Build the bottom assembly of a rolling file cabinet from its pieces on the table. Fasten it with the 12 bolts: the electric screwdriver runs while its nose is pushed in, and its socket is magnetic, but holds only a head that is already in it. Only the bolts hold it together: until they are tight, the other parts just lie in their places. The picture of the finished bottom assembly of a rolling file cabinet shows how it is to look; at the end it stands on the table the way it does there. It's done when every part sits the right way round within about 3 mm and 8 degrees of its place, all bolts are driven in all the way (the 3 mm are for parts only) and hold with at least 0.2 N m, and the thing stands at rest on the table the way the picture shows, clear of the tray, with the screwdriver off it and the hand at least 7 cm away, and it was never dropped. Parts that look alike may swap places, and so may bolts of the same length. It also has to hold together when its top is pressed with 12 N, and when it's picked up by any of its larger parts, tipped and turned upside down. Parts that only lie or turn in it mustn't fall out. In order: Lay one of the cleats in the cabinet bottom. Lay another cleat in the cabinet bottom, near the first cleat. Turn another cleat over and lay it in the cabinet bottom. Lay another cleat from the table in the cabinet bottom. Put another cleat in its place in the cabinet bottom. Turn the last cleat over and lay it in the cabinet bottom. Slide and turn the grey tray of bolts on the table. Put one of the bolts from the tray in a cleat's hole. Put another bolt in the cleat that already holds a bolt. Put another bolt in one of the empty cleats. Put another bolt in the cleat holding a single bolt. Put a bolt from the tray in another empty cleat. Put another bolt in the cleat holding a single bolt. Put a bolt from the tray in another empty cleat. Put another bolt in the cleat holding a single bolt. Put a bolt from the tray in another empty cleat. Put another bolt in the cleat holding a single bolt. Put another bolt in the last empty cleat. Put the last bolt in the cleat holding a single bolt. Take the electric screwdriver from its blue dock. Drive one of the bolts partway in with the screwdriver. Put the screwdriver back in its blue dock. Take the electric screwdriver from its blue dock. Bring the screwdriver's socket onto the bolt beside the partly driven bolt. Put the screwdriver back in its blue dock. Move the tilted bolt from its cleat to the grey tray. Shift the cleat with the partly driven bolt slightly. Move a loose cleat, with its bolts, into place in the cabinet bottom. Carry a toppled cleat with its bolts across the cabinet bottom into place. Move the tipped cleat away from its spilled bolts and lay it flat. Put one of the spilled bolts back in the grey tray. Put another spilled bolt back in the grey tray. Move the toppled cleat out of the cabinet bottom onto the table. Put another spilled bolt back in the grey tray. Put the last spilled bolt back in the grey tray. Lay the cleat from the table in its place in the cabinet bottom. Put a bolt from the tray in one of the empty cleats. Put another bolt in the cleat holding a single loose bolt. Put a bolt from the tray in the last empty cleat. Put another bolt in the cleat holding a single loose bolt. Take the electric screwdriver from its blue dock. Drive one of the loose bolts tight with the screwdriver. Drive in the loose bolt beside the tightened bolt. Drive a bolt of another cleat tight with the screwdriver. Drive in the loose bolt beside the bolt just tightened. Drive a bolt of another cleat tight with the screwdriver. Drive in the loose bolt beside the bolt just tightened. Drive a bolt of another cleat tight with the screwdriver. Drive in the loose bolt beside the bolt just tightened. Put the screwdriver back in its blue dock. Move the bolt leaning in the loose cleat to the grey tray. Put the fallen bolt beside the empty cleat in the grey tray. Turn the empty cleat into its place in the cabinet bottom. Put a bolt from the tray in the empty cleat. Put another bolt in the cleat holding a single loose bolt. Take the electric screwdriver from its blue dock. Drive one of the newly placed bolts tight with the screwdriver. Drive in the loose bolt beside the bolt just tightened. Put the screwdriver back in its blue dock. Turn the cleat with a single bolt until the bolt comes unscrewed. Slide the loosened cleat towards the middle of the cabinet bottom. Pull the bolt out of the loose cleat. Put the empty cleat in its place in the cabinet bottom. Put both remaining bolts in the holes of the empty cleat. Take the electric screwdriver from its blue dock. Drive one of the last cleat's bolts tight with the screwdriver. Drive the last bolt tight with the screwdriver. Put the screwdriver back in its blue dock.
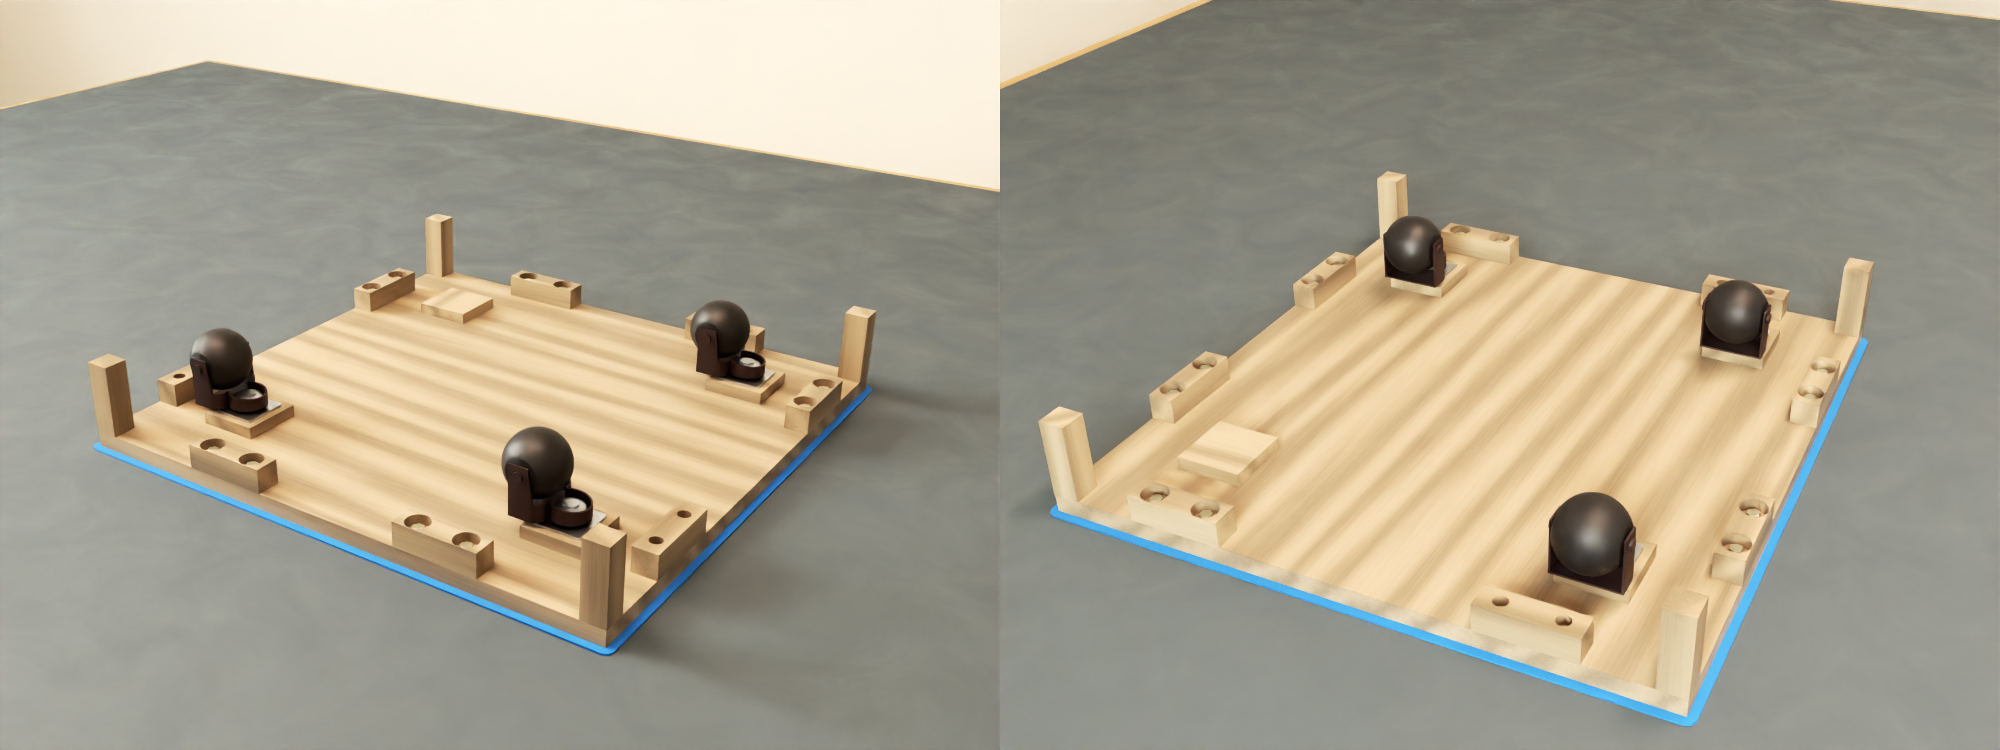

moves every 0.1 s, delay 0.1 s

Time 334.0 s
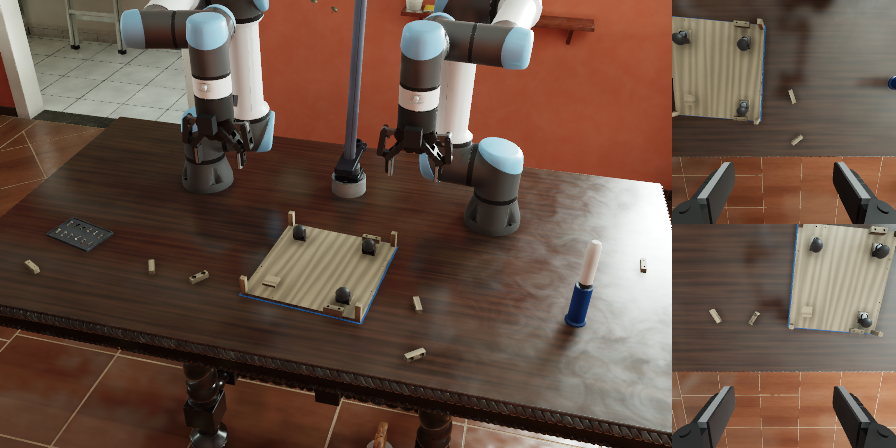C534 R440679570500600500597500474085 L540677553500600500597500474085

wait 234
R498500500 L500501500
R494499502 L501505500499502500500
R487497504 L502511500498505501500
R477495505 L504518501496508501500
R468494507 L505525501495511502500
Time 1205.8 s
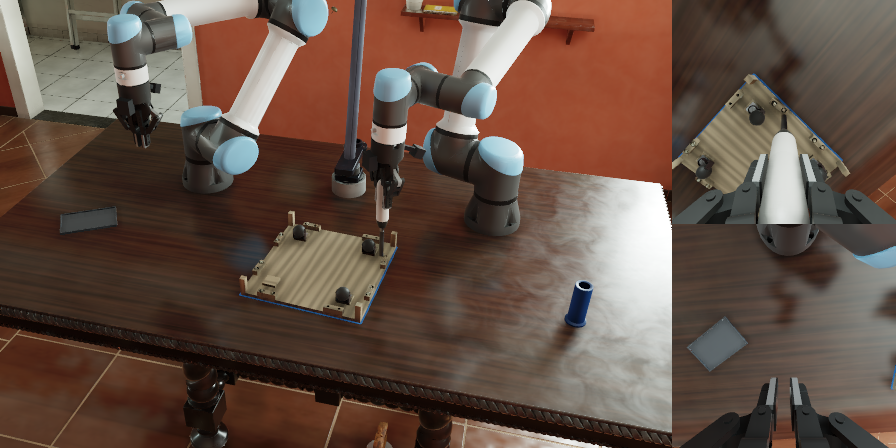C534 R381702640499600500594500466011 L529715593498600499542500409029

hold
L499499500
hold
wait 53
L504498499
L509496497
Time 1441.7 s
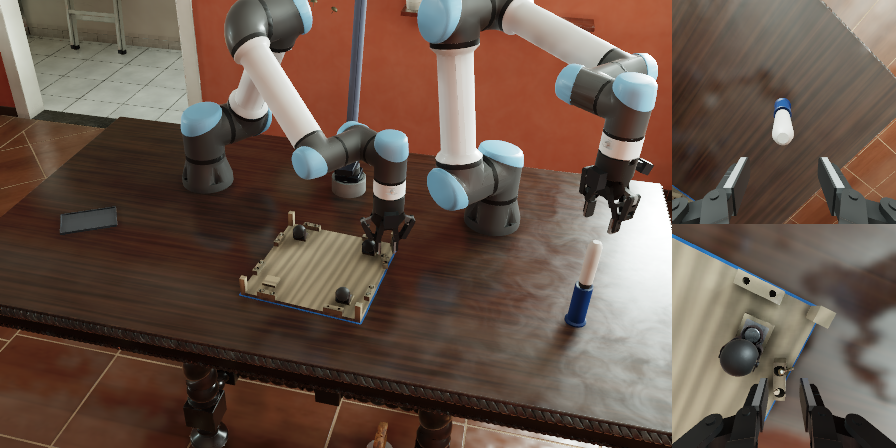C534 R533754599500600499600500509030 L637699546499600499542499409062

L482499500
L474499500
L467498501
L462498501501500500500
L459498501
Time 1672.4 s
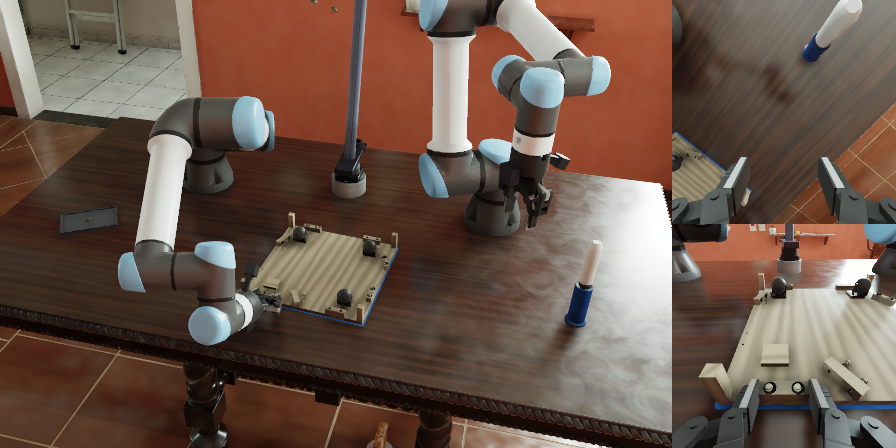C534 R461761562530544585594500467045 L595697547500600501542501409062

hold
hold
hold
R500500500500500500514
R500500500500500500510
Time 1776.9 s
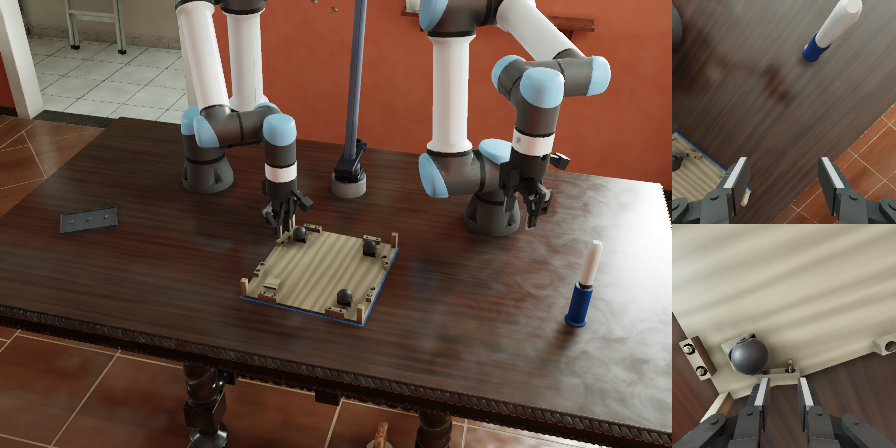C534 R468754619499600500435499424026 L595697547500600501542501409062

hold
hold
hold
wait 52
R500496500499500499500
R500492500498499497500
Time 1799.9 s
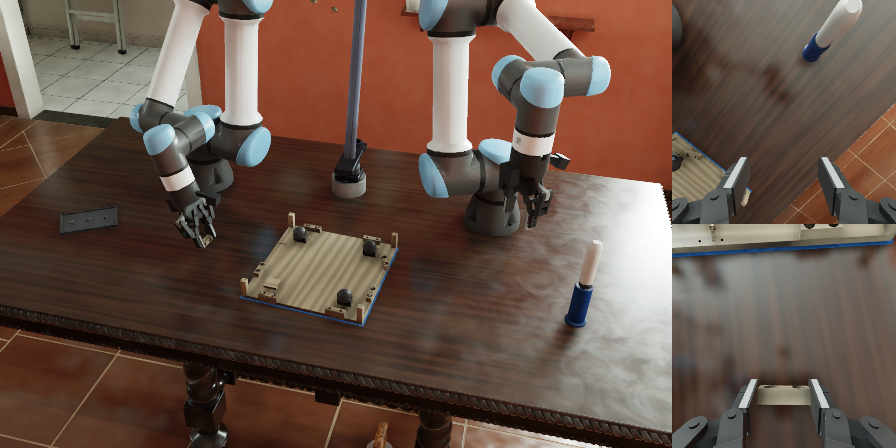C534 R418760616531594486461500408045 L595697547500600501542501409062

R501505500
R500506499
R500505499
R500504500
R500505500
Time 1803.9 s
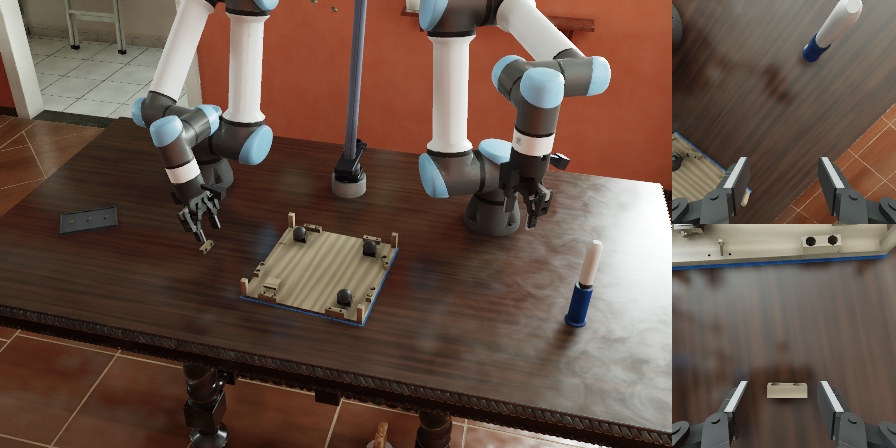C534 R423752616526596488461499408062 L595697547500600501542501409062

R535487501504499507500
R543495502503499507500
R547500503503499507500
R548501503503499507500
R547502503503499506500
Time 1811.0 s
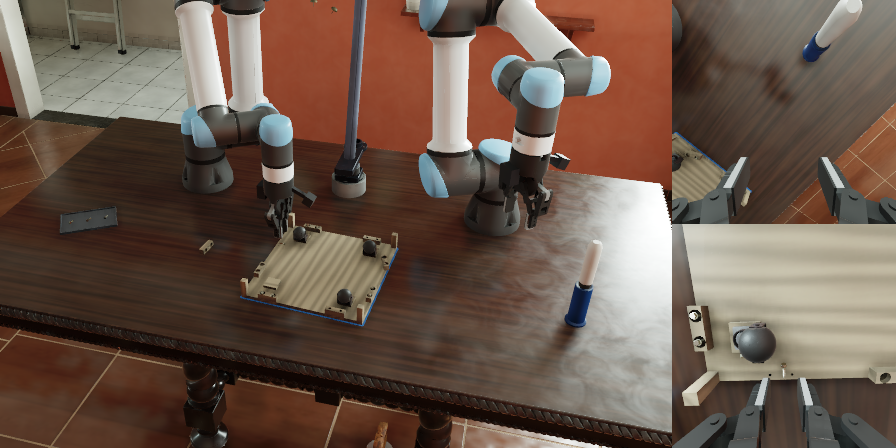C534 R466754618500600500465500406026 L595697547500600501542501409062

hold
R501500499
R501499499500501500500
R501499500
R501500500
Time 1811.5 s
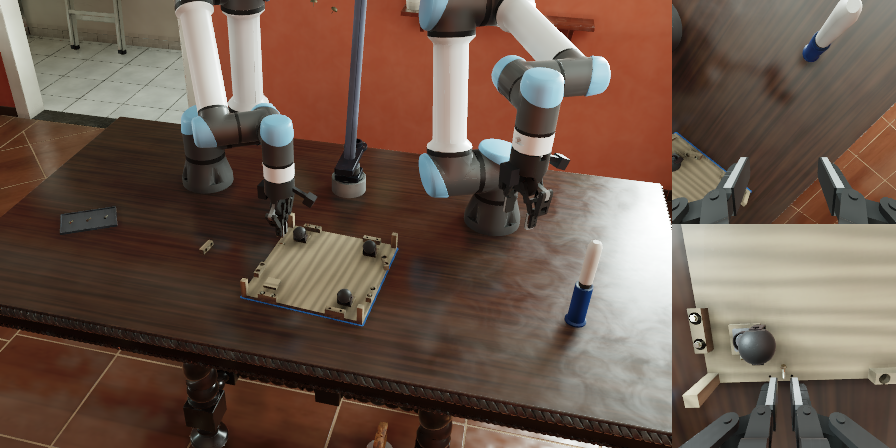C534 R467754618500600500464500407012 L595697547500600501542501409062

hold
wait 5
R500501500
R500503500
R500505500
R500506500
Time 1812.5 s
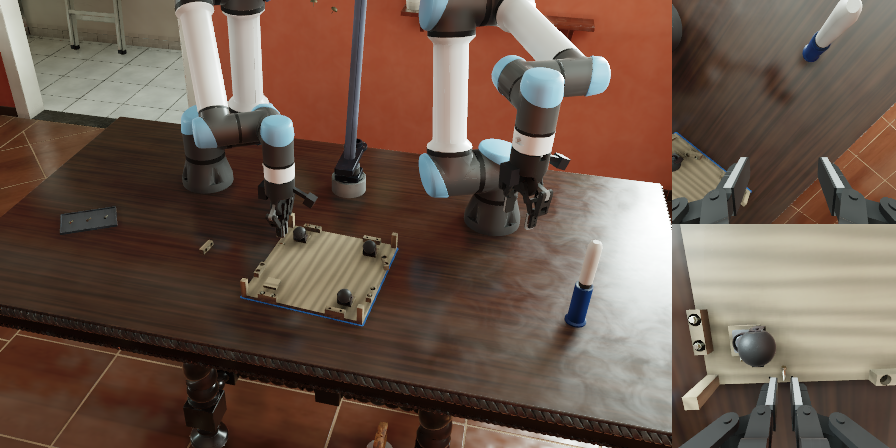C534 R467755618500600500464500407012 L595697547500600501542501409062

R501506500
R501506500
R500506500
R499505500
R499505500
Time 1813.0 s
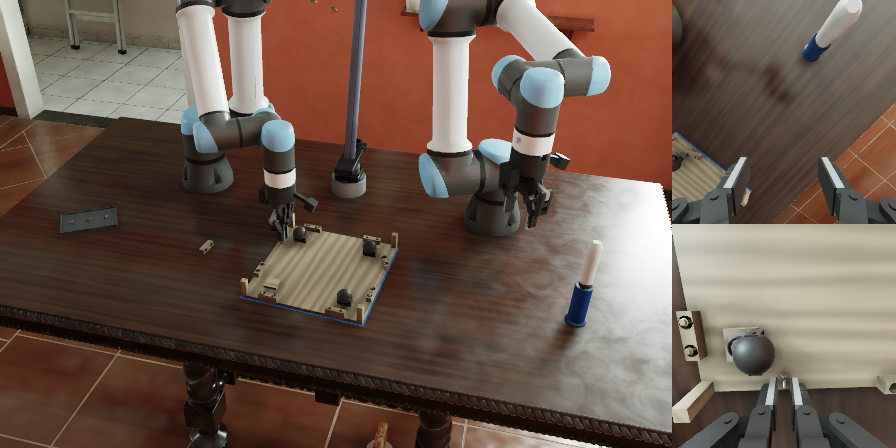C534 R467758618500600500464500407012 L595697547500600501542501409062

R500506500
R500506501
R500505501
R501505500
R501505500
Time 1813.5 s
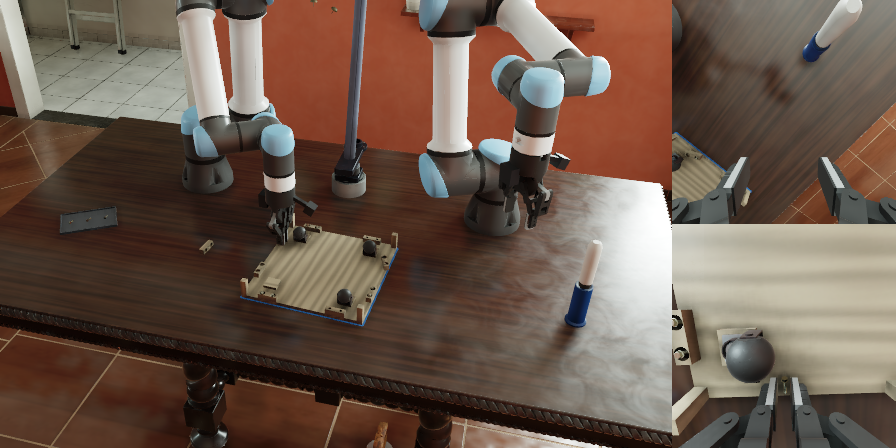C534 R467761618500600500464500407012 L595697547500600501542501409062

R500503500
R500500500
hold
hold
hold
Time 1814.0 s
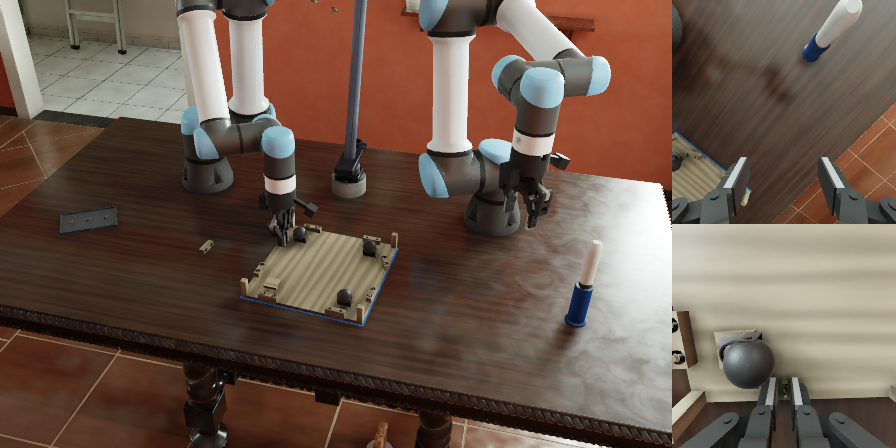C534 R467762618500600500464500407012 L595697547500600501542501409062

hold
hold
hold
hold
hold
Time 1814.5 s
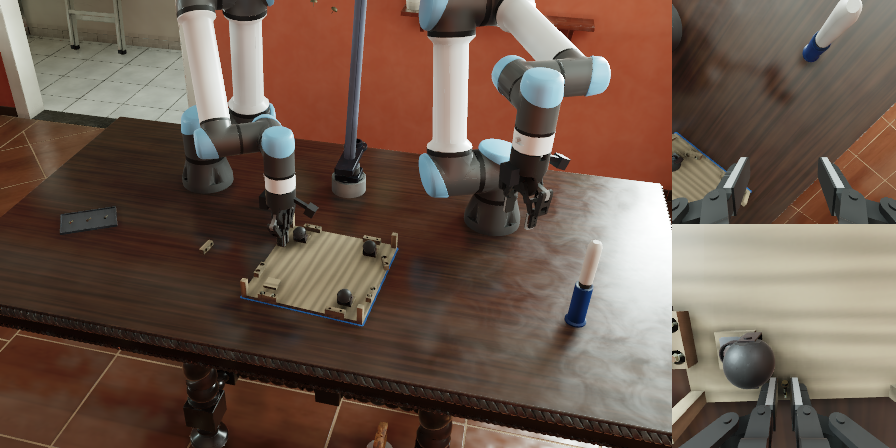C534 R467762618500600500464500407012 L595697547500600501542501409062

hold
R499499500
R499499500500500500488
hold
hold
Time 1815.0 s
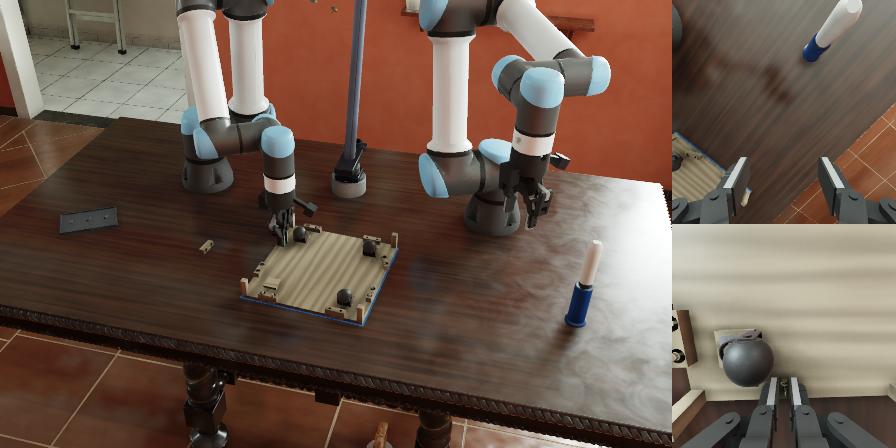C534 R467761618500600500464500407006 L595697547500600501542501409062

hold
hold
hold
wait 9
R500499500
R500496499
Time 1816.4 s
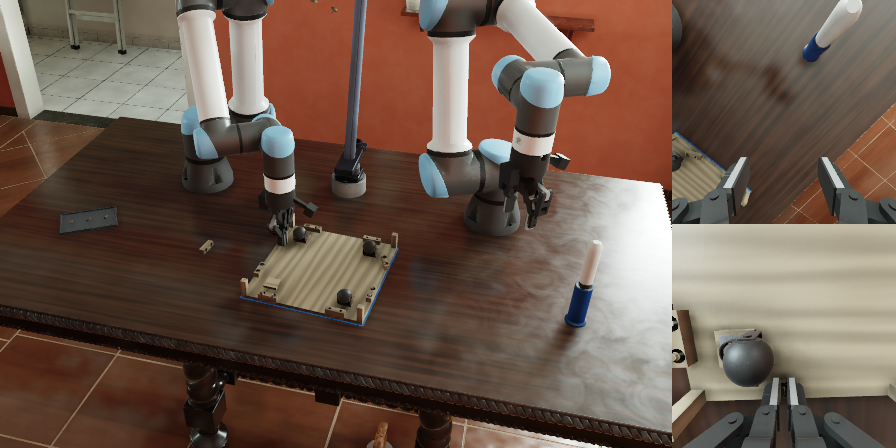C534 R467761618500600500464500407006 L595697547500600501542501409062

R499491500
R496486502500501500500
R490483503500503500500
R480483505500506500500
R470485508500510500500
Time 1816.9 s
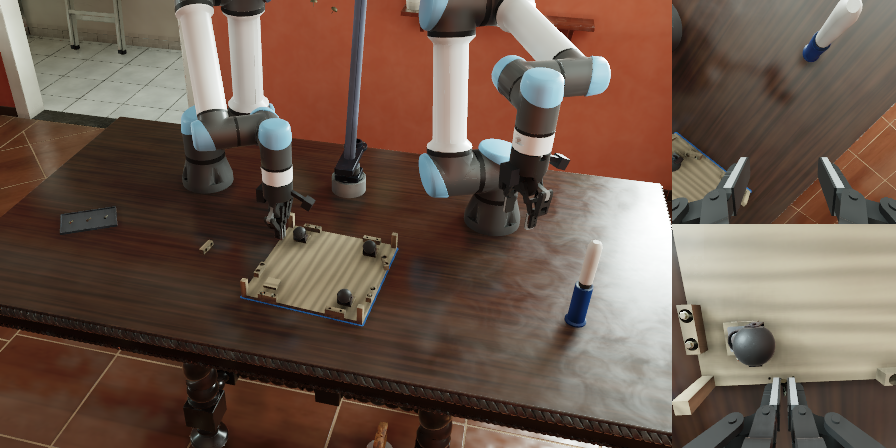C534 R464755619500600499461499408006 L595697547500600501542501409062

R461488511501513501500
R453490513501515501500
R449492515501516501500
R448493516501516501500
R448494516501516501500
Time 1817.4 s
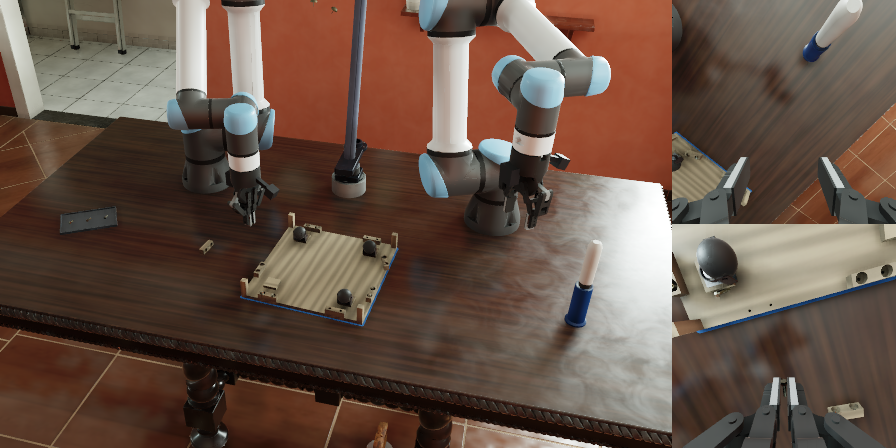C534 R440749626501600499439500421006 L595697547500600501542501409062

R448495516501517502500
R448497515501517502500
R447498514501517501500
R446500513501516501500
R447502513501516502500
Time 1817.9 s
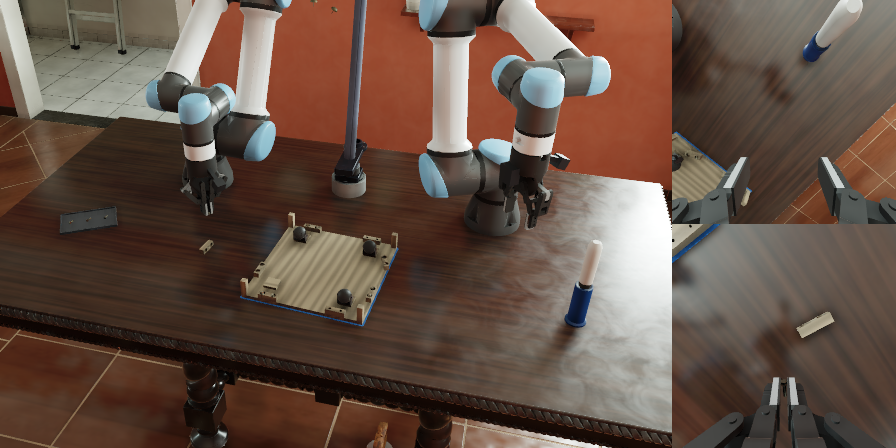C534 R412747634501600499417501444006 L595697547500600501542501409062

R448503513500517502500
R448504514500517501500
R447505514501516501500
R446506515501516501500
R447508515501517501500
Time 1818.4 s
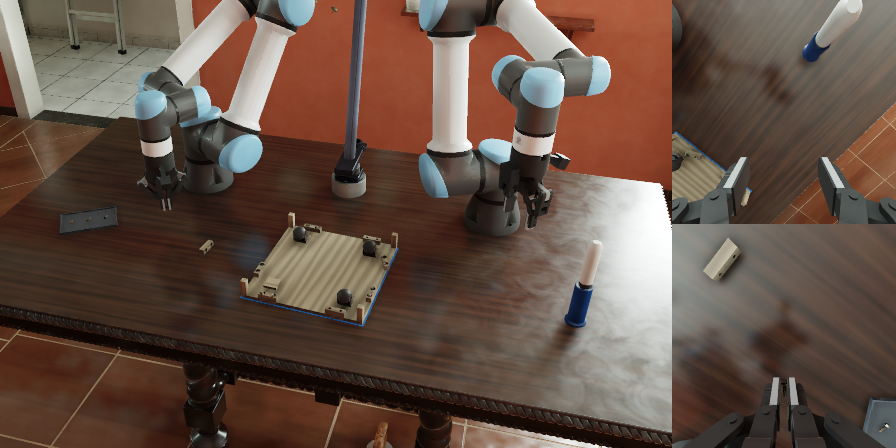C534 R384749641501600499404501471006 L595697547500600501542501409062

R447509515501517501500
R448512515501517501500
R449513515500516502500
R449513514500516502500
R452511512501516502500
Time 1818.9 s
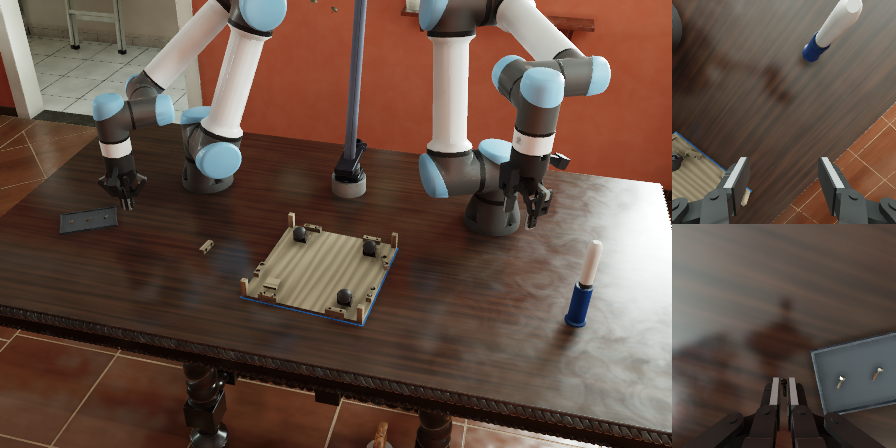C534 R356755650501600499400501501006 L595697547500600501542501409062

R456511511501514501500
R462508510500512501500
R474506508500508501500
R484504505500505501500
R493502502
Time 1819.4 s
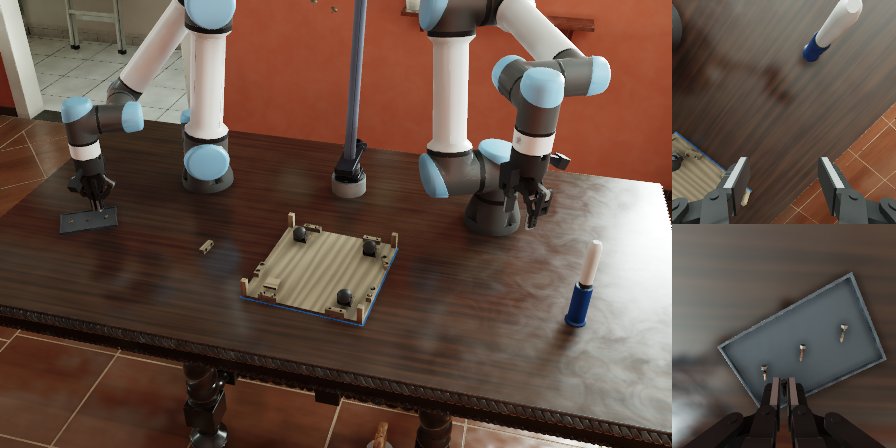C534 R338759655500600500402501522006 L595697547500600501542501409062

hold
hold
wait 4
R500501500
R500503500
R500504500
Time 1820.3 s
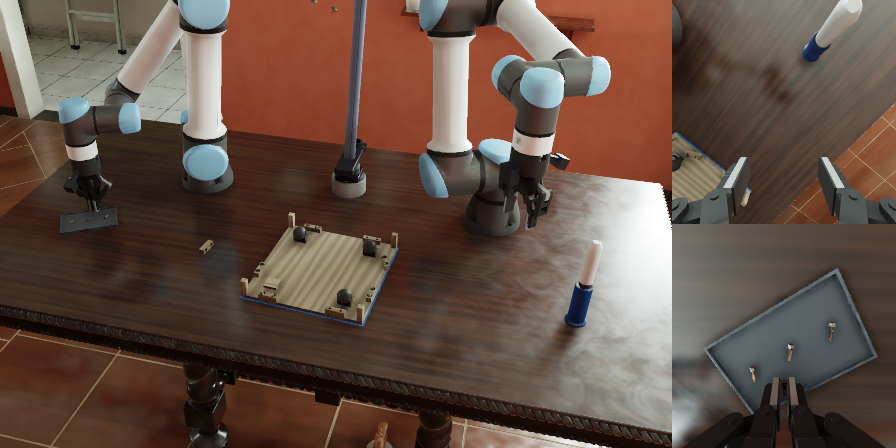C534 R336760655500600500403500524006 L595697547500600501542501409062

R500505500
R500505500
R500505500
R500505500
R500505500
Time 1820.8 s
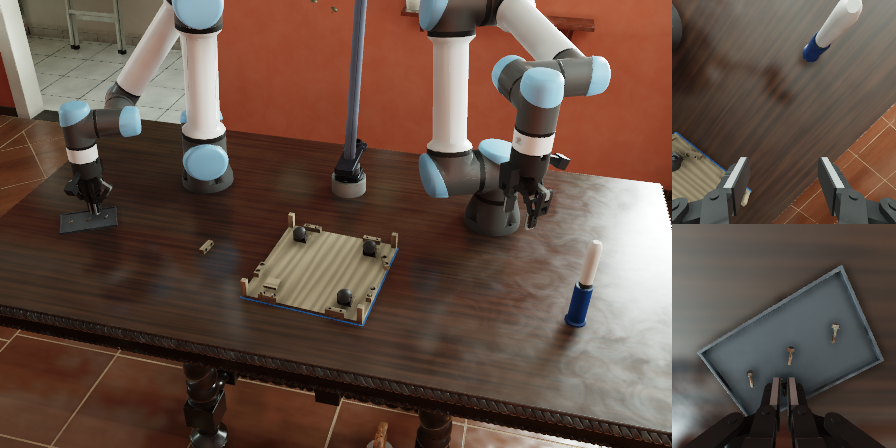C534 R336762655500600500403500524006 L595697547500600501542501409062

R500504500
hold
R500500500
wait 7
R500500500500500500515
R500500500500500500507
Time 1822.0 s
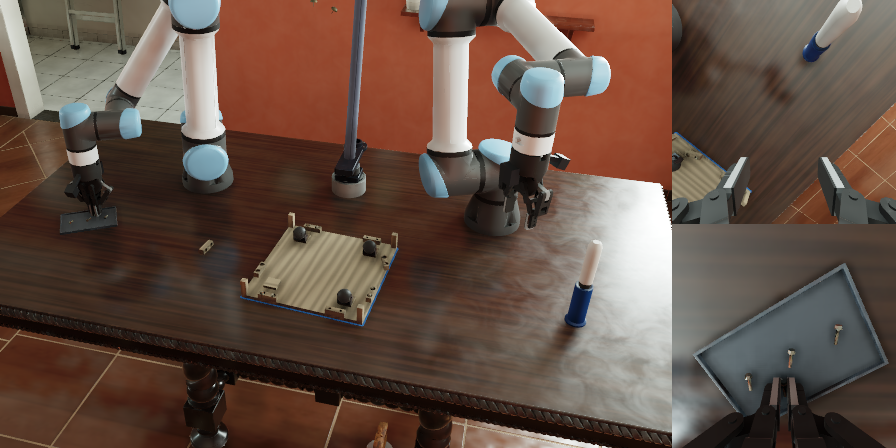C534 R336763655500600500403500524006 L595697547500600501542501409062

hold
hold
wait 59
R500499500
R501496500
R502493500500498500500
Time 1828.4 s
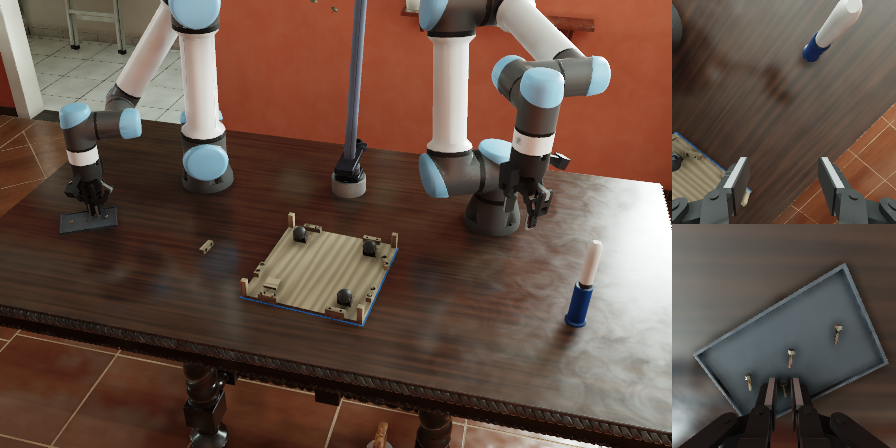C534 R336763655500600500403500524013 L595697547500600501542501409062

R504491499501496500500
R507490498501492500500
R510490498500488500500
R514492497500485500500
R518494497501483499500
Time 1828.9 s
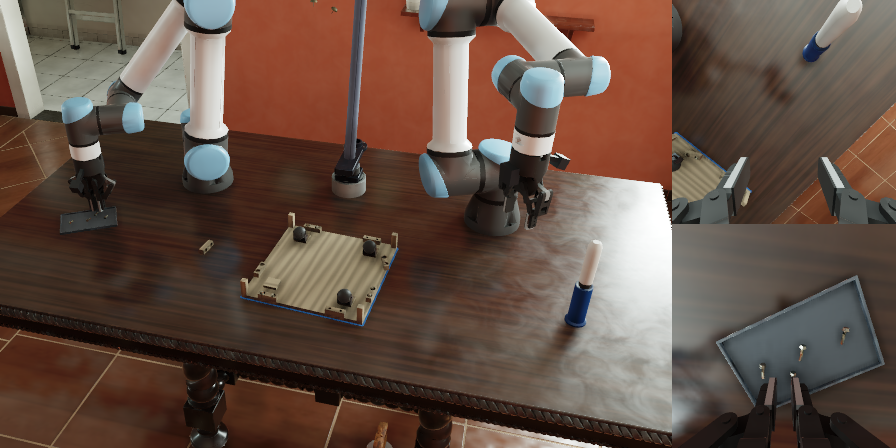C534 R340758654499600500400499509013 L595697547500600501542501409062

R519495497501482500500
R519496496501481500500
R520496496501481500500
R520497496501481499500
R518496496501481500500
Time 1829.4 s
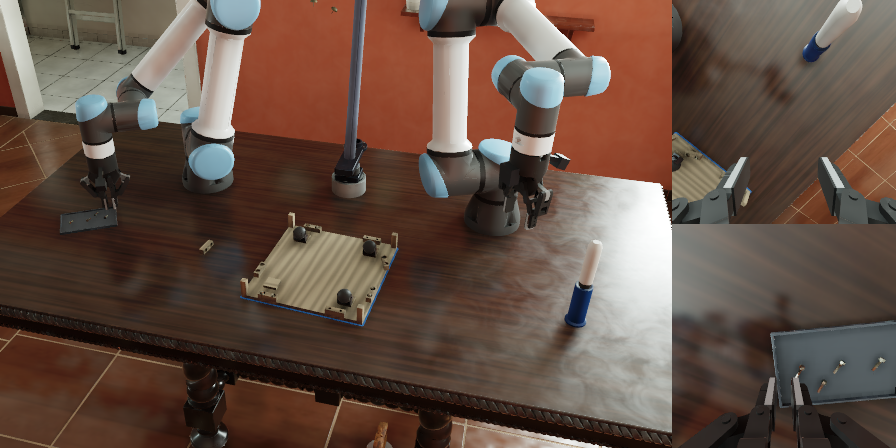C534 R351755652498600502403499475013 L595697547500600501542501409062

R518496496501481500500
R519496496500481500500
R519496497500481500500
R520496497501481500500
R519496497501481500500
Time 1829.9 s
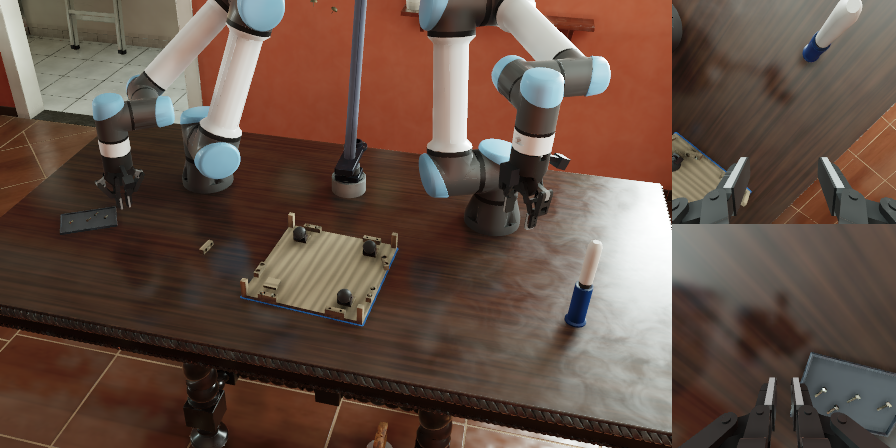C534 R361753650497600502419499442013 L595697547500600501542501409062

R519496497501481499500
R519495497500481500500
R519495497500481500500
R519496496500481500507
R520497496501481500500
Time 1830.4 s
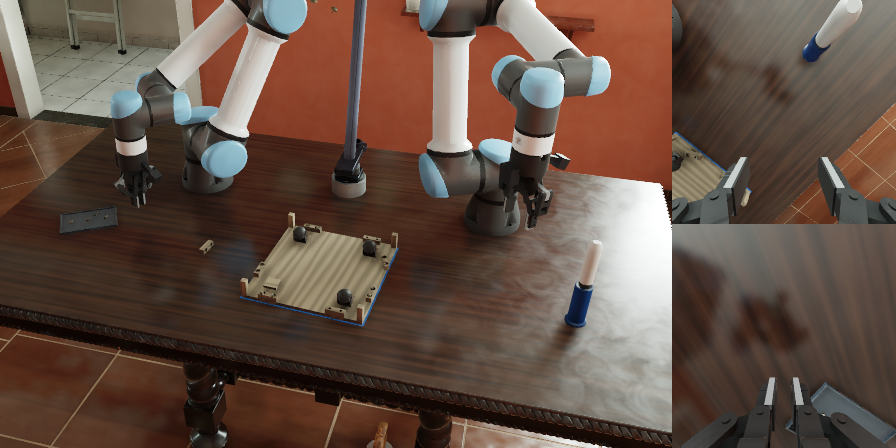C534 R371751649495600502445499417013 L595697547500600501542501409062

R519497497501481500500
R519497497500481500500
R519497496500481500500
R519498496500482500500
R519499497500482500500
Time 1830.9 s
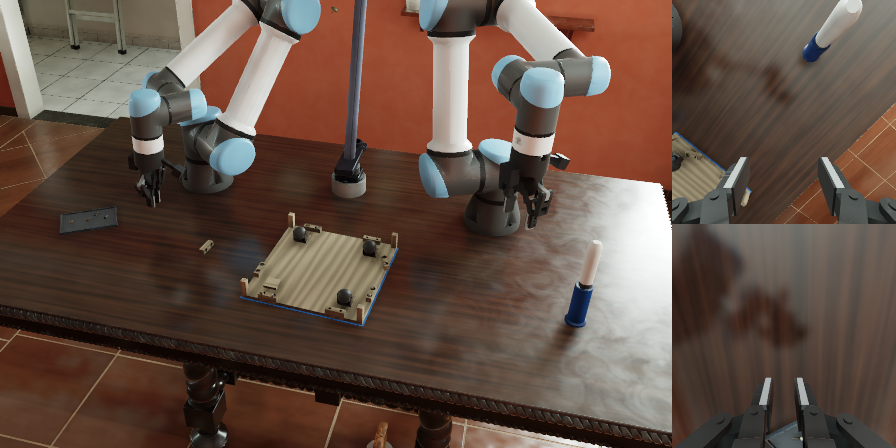C534 R382749646493600501478500403020 L595697547500600501542501409062

R519499497500481500500
R519498497500481500500
R519499497500481500500
R519499496500481500500
R520499496500481500500
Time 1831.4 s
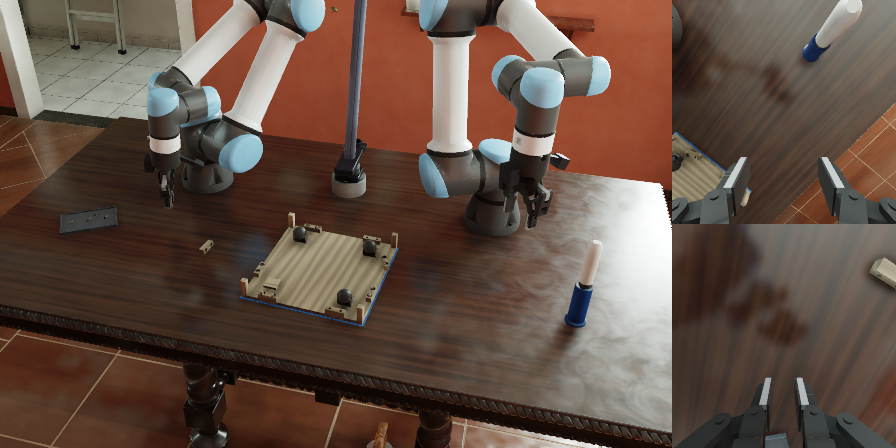C534 R392749645492600499513500401020 L595697547500600501542501409062

R520498496499481501500
R520498496499481501500
R520498496500481500500
R520498495500481500500
R519499495500481500500
